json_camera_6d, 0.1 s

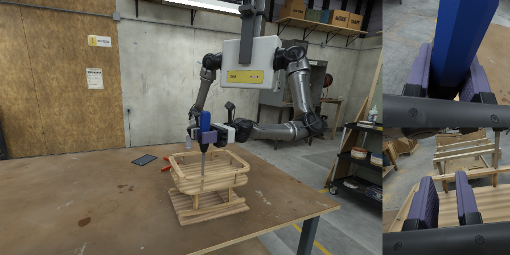R 78 38 843, 34 8 -94, -94 6 -34, 22. L 37 28 598, -87 11 -48, -49 -24 84, 32. Base. Camera 519, 3 -97 -25
{"right": {"position": [0.078, 0.038, 0.843], "rotation": [-0.027, -0.995, -0.094, -0.939, 0.058, -0.340], "gripper": 0.022}, "left": {"position": [0.037, 0.028, 0.598], "rotation": [0.023, -0.966, -0.259, -0.487, -0.237, 0.841], "gripper": 0.032}, "base": [0.000, 0.000, 0.000]}

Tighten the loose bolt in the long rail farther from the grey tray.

{"right": {"position": [0.078, 0.038, 0.843], "rotation": [-0.027, -0.995, -0.094, -0.938, 0.058, -0.341], "gripper": 0.022}, "left": {"position": [0.037, 0.031, 0.598], "rotation": [0.017, -0.966, -0.258, -0.489, -0.234, 0.840], "gripper": 0.020}, "base": [0.000, 0.000, 0.000]}
